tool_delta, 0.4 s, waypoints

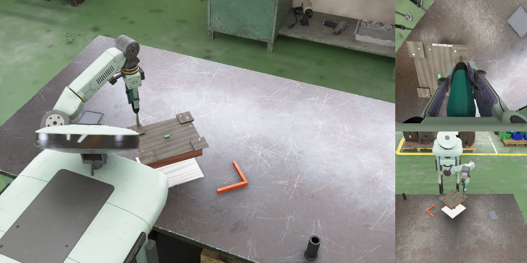R -256 1114 1346, 1 100 0, -41 0 91, 27. Base. Camera 1448, -1 69 73, 100 1 0

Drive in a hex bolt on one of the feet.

R500500506500500500474
